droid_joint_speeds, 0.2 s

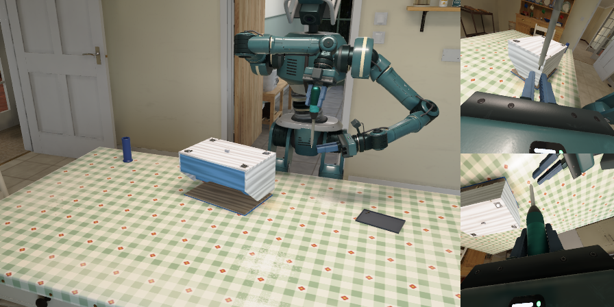R joints 104 -2 -88 94 -101 100 -72, 427 77 391, 43 -11 -90, 25 97 0, 34. L joints 14 53 -39 107 -49 39 -87, 412 110 218, 25 -95 -19, -97 -26 1, 11. Torso joints 479. Base. Camera 1869 270 757, -88 -31 -36, -33 94 0

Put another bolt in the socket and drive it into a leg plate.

[0.03, 0.11, 0.03, 0.08, 0.03, 0.02, -0.03, 0.99, 0.36, 0.47, -0.37, 0.05, -0.42, -0.04, 0.78, 0.91, 0.000, 0.000, 0.000, 0.00]
